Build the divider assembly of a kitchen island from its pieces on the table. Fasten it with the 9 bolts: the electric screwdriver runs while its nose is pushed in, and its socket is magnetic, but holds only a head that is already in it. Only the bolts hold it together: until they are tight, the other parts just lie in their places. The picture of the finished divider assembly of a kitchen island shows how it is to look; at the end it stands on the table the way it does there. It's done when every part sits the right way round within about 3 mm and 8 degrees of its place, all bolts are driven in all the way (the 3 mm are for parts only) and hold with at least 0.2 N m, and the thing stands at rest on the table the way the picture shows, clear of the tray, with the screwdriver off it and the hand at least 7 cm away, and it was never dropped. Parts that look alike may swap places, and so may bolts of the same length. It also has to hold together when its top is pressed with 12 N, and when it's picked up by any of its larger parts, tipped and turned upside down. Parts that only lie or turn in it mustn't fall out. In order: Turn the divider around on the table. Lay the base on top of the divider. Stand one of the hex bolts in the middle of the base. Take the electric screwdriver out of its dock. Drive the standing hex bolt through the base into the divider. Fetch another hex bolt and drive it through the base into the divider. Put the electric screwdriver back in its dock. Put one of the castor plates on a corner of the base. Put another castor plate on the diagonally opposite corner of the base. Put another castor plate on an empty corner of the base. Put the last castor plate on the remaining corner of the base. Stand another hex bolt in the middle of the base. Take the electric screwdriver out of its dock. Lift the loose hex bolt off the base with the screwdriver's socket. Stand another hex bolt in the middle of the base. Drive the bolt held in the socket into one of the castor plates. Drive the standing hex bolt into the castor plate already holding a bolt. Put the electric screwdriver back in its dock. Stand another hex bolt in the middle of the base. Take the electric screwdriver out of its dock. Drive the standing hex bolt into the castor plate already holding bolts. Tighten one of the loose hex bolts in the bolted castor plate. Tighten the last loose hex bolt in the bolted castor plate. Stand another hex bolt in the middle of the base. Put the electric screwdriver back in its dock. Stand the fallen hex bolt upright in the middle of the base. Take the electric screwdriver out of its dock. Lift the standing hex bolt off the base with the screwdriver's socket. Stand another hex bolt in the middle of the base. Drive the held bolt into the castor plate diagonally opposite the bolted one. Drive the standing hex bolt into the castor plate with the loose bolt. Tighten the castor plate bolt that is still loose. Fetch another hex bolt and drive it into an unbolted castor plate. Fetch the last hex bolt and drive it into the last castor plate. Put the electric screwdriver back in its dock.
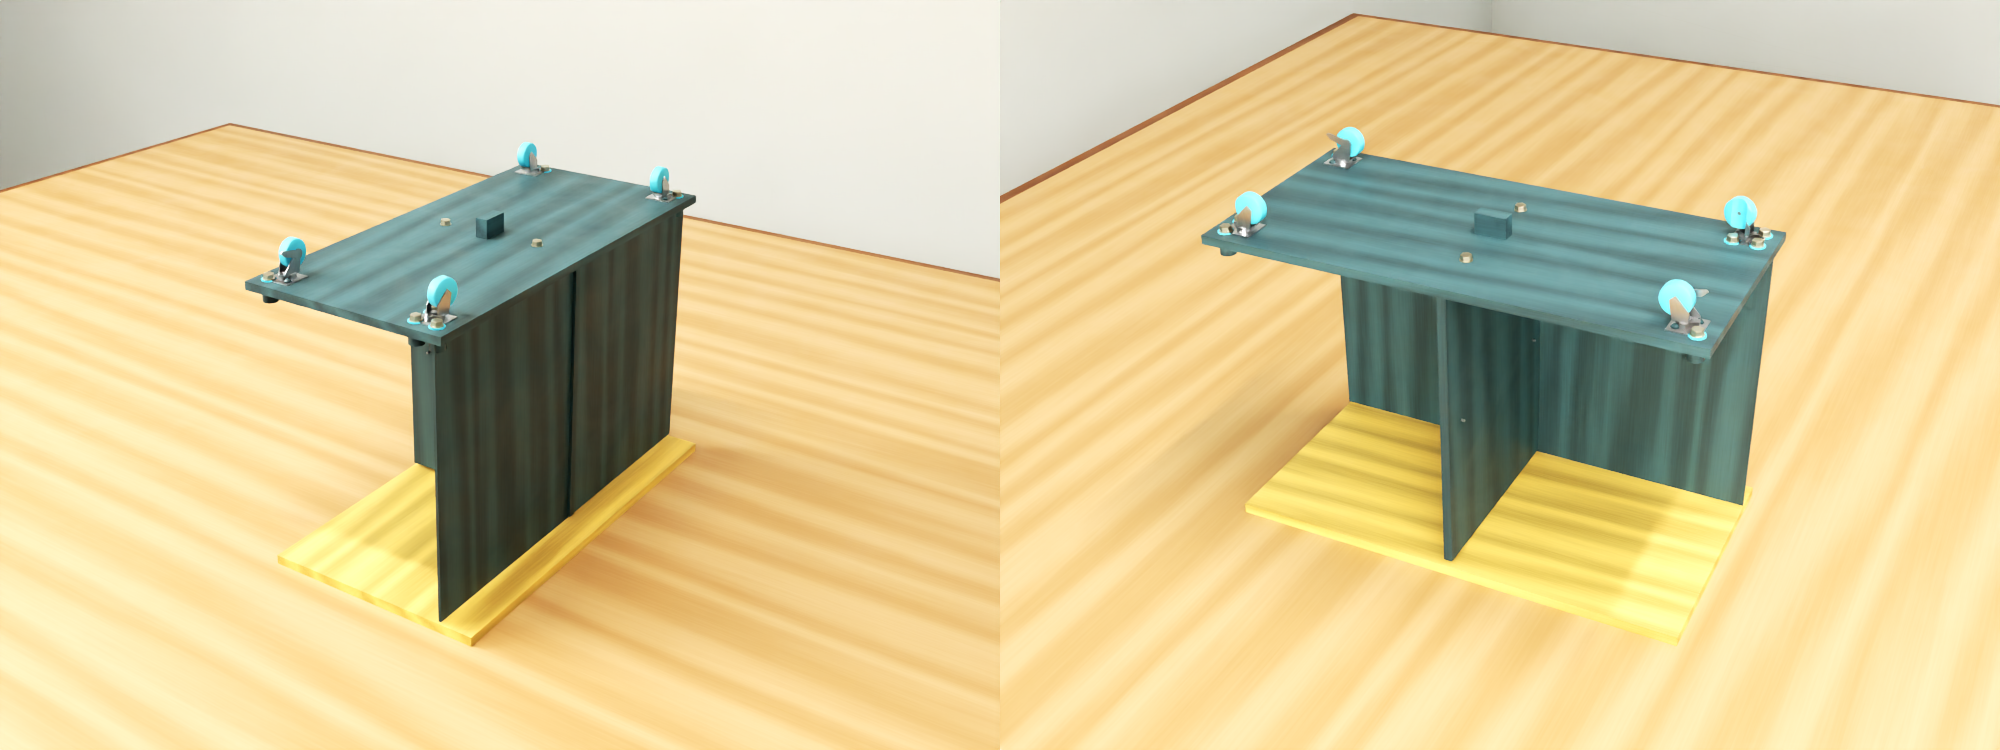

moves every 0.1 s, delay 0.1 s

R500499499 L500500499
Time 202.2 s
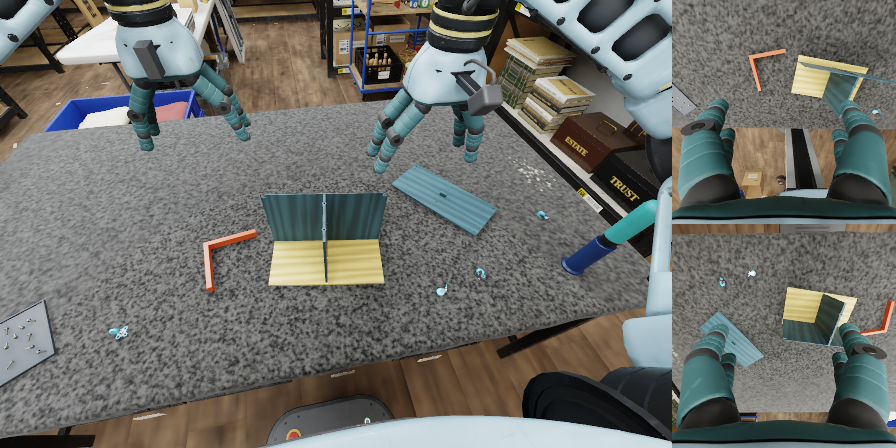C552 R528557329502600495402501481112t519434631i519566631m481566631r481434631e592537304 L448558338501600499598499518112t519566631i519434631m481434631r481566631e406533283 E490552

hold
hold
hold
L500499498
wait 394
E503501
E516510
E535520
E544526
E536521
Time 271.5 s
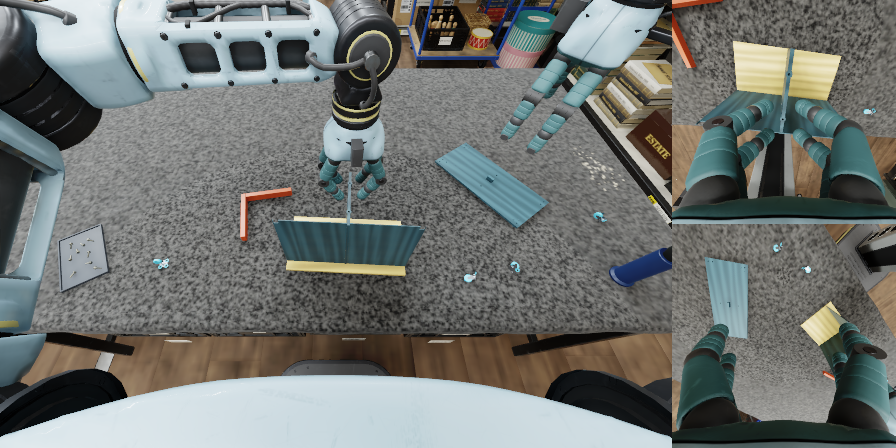C558 R571559333505600497430501429112t519434631i519566631m481566631r481434631e613533276 L505590325501600498599500510022t519519631i519481631m481481631r481519631e432529303 E500558

L499484500496455498500
L499484500497454498500
L498484499497454498500
L498484499497454497500
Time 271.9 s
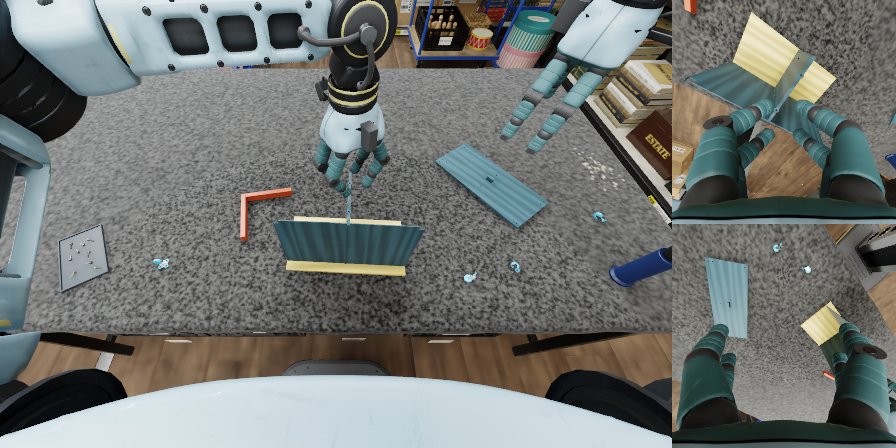C558 R571559333505600497430501429112t519434631i519566631m481566631r481434631e613533276 L505585326505600495584499555022t519519631i519481631m481481631r481519631e431526302 E500558

L498484499497454496500
L498484499498455496500
L498485499498458496500
L498487499499465497500
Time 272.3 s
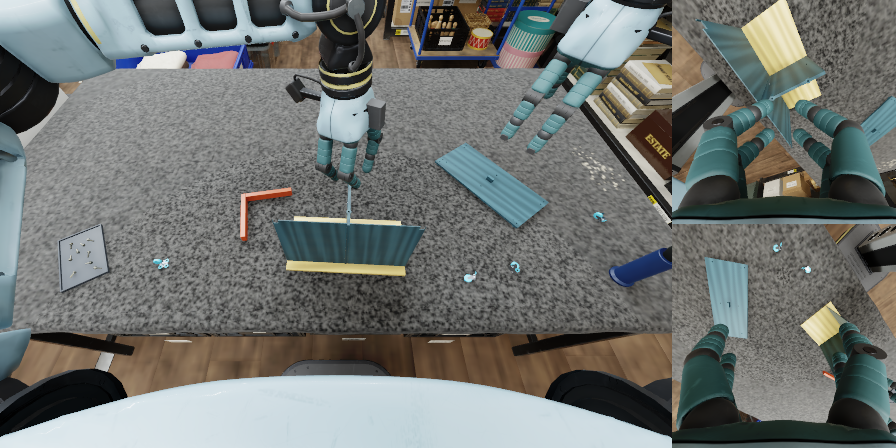C558 R571559333505600497430501429112t519434631i519566631m481566631r481434631e613533276 L505580326511599496547499588022t519519631i519481631m481481631r481519631e428523301 E500558

L498490499499474498500
L499494499499484499500
hold
hold
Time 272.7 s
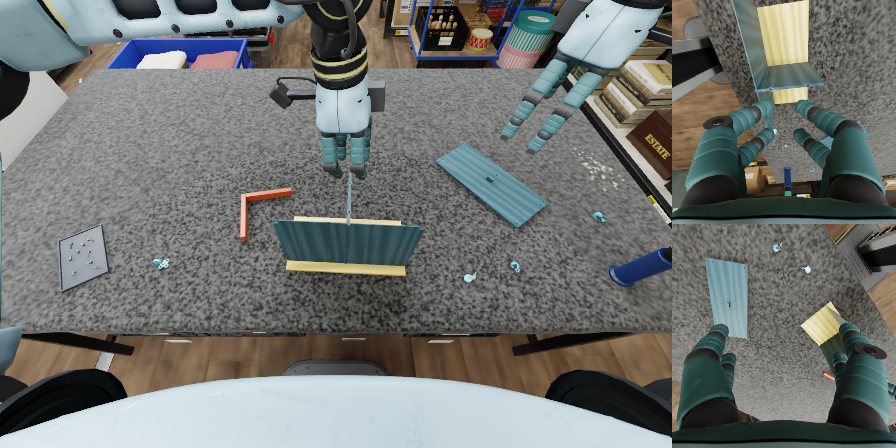C558 R571559333505600497430501429112t519434631i519566631m481566631r481434631e613533276 L505577326514599499515499599022t519519631i519481631m481481631r481519631e426520299 E500558

hold
hold
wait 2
R499497499e499494500 L499497498e500496499
R499490499e499488500 L499490499e500489499
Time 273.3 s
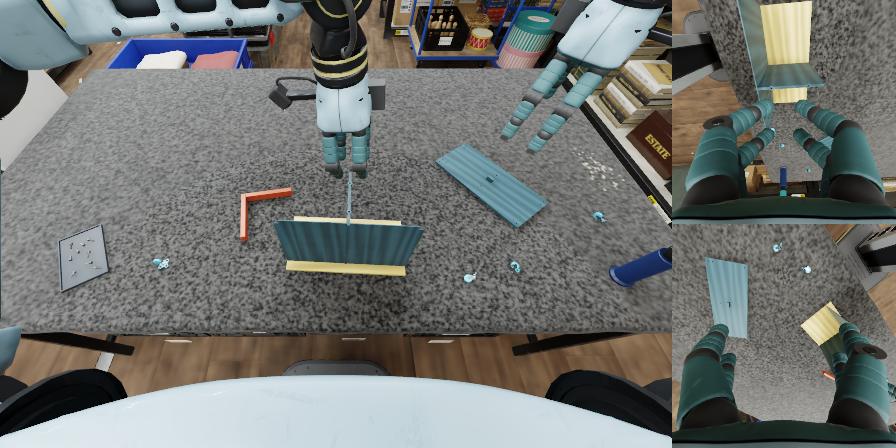C558 R571559333505600497430501429112t519434631i519566631m481566631r481434631e613533276 L505577326514599499513499599022t519519631i519481631m481481631r481519631e426520299 E500558

R499482499e499480500 L499481499e500481499
R498475498e499475501 L498475499e499475500
R498475498e499474501 L498475499e499475501
R499480499 L498480499
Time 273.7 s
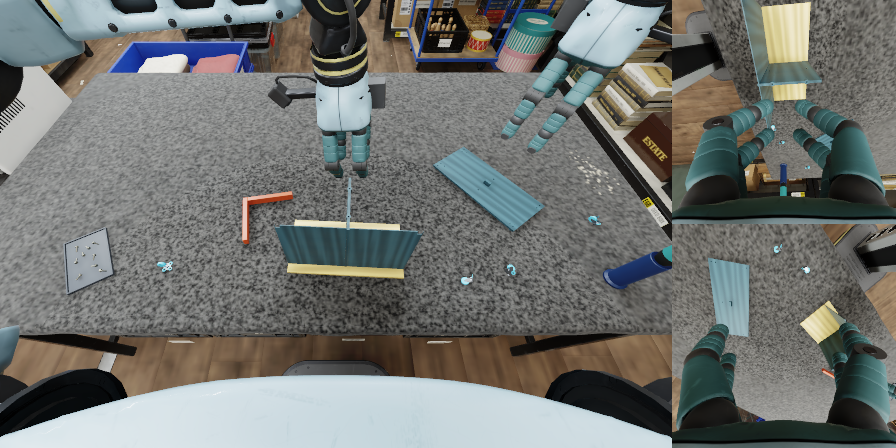C558 R571558333505600497430501429112t519434631i519566631m481566631r481434631e613533275 L505576326514599499513499599022t519519631i519481631m481481631r481519631e426520298 E500558

L499489499
hold
hold
hold
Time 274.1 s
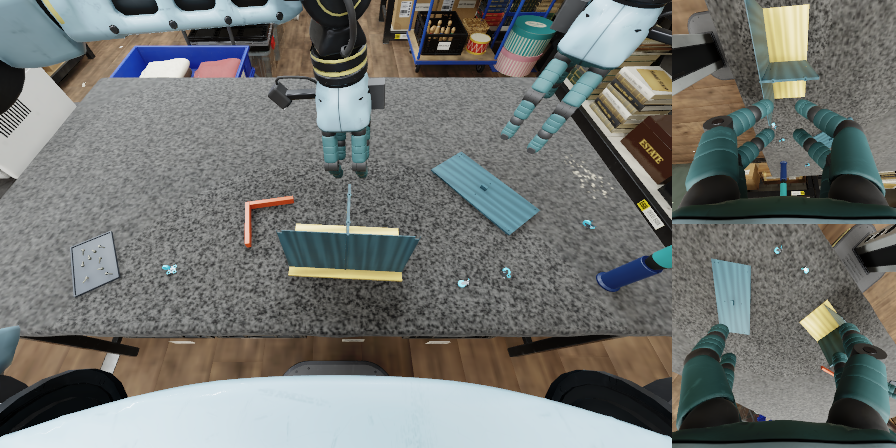C558 R571558334505600497430501429112t519434631i519566631m481566631r481434631e613533276 L505576326514599499513499599022t519519631i519481631m481481631r481519631e426519299 E500558

R498498498
hold
hold
hold
B501497493
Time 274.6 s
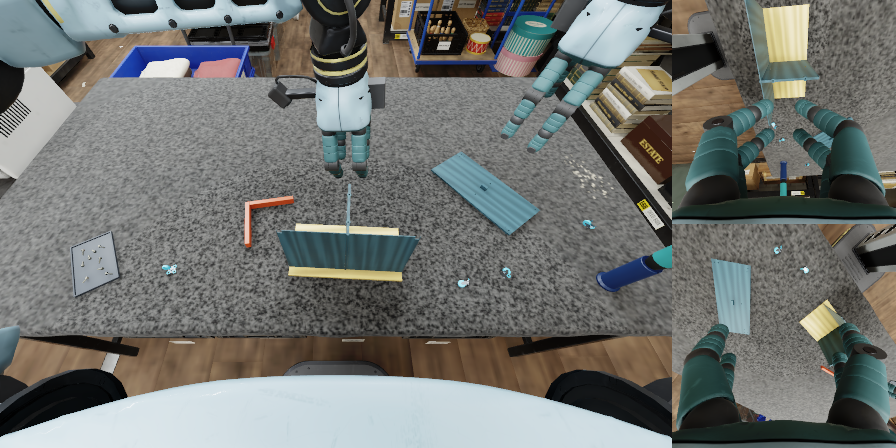C558 R571558333505600497430501429112t519434631i519566631m481566631r481434631e613532276 L505576326514599499513499599022t519519631i519481631m481481631r481519631e426519299 E500558

B502491479
B502483462
L504500499501500500500 B503477448
L505499498 B503473438
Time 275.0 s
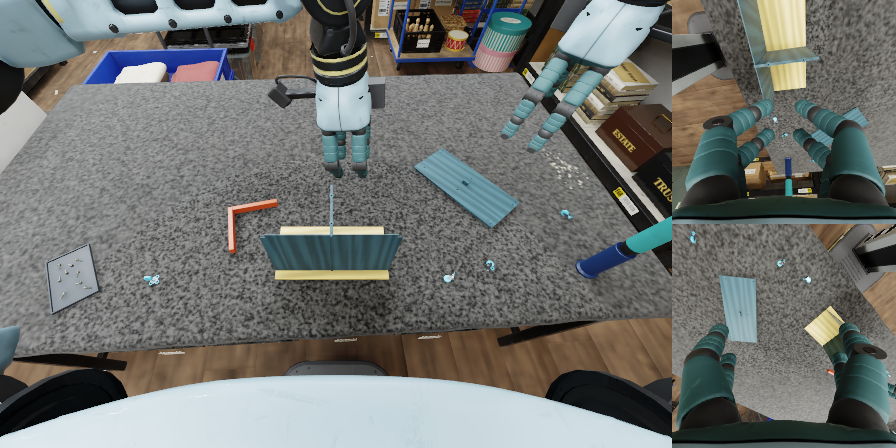C558 R572558333505600497430502429112t519434631i519566631m481566631r481434631e612532277 L505576326515599499513499599022t519519631i519481631m481481631r481519631e425519297 E500558

B503470432
L499499498500500500500 B503469430
B504471433
B504474440
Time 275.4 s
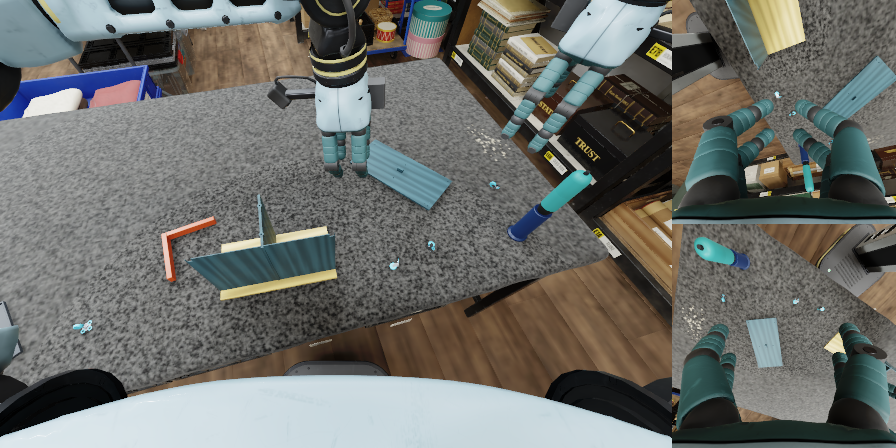C558 R571558333505600497430501429112t519434631i519566631m481566631r481434631e610532278 L505576326514599499513499599022t519519631i519481631m481481631r481519631e422519296 E500558

R497499499 B503478450
B502484464
B501491480
B501496490
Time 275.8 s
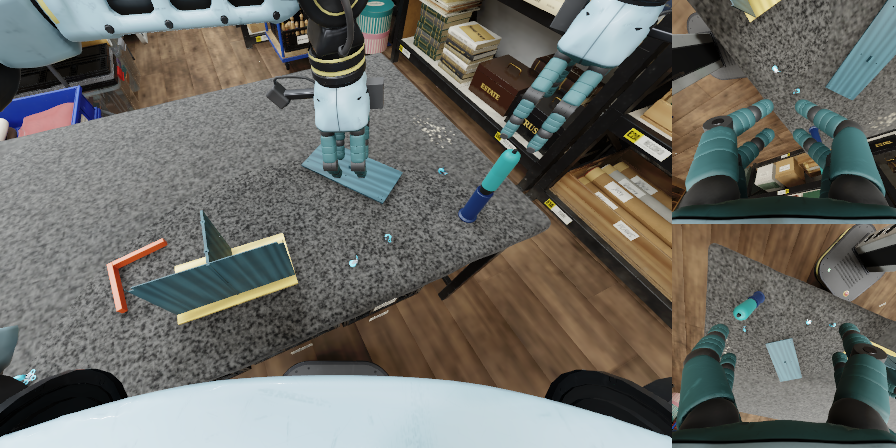C558 R571558333504600497430501429112t519434631i519566631m481566631r481434631e611532276 L504576326514599499513499599022t519519631i519481631m481481631r481519631e423519298 E500558

B504495485
B508489470
B511482453
B514477441
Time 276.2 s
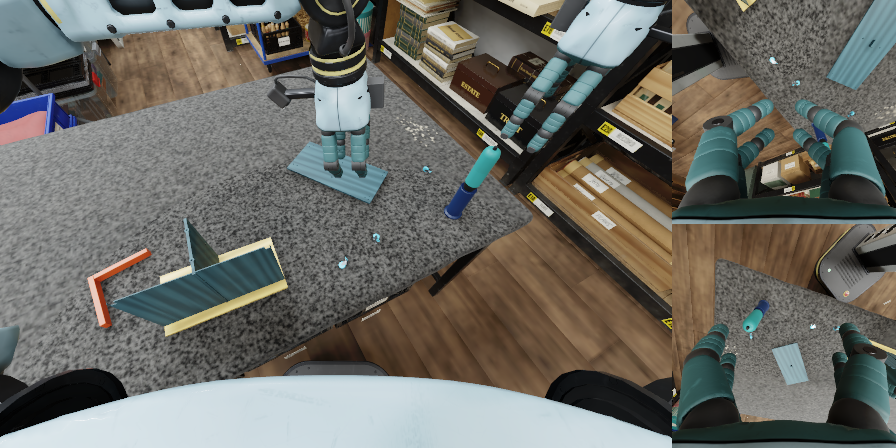C558 R572558334506600497430502429112t519434631i519566631m481566631r481434631e613532278 L505576326515599499513499599022t519519631i519481631m481481631r481519631e426519297 E500558

B516473434
B517472431
B516473432
B514476437
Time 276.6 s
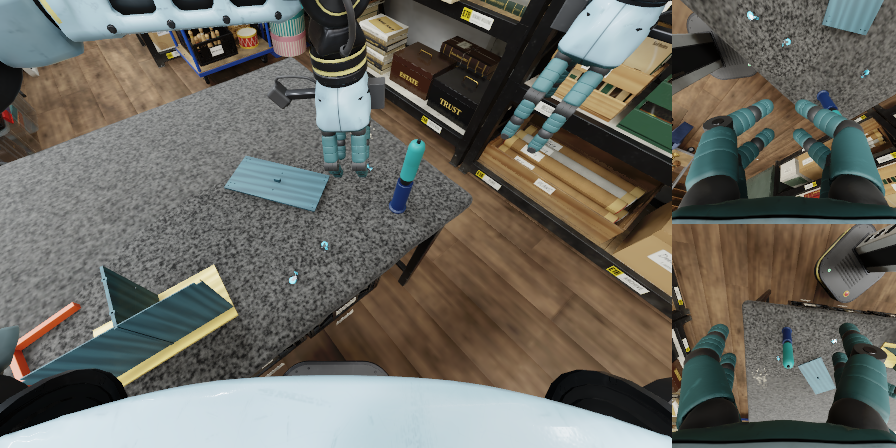C558 R571558333505600497430501429112t519434631i519566631m481566631r481434631e610532277 L505576326514599499513499599022t519519631i519481631m481481631r481519631e422519295 E500558

B512479447
B510485460
B506491476
hold
